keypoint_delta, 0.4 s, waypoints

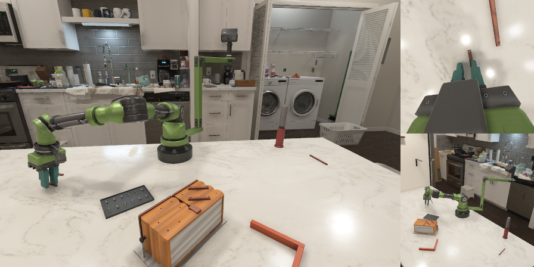R -542 396 601, -19 98 -1, 35 8 93, 20. Camera 417, 0 33 94, 100 0 0

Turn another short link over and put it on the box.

R504501510498500496501500504
